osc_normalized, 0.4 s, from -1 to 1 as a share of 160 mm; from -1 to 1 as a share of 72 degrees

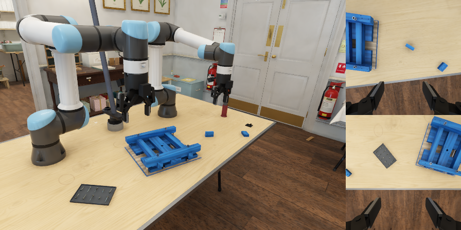R 564 -263 338, -1 0 -100, 0 100 0, 85. L 555 309 263, -1 0 -100, 14 99 0, 75. Camera 1106 -685 624, -62 69 -38, 73 68 4

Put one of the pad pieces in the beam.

[0.000, 0.000, 0.000, 0.000, 0.000, 0.000, -1.00, -0.243, 0.151, -0.419, -0.002, -0.004, -0.185, -0.77]
